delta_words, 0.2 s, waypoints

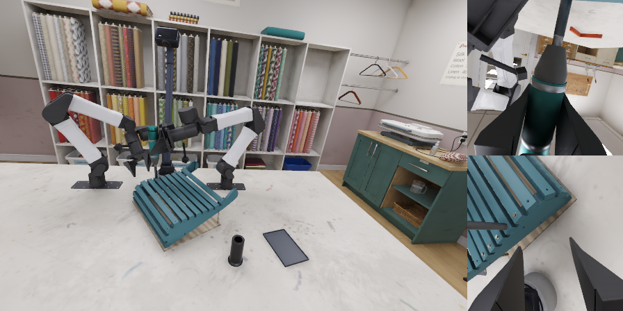R -363 455 830, 46 78 -42, -89 42 -20, 62. L -295 339 798, -91 28 -31, 33 1 -95, 37. Camera 556, 4 37 93, 99 -11 0

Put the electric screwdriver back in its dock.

R right 0 close 1 L right 0 close 10
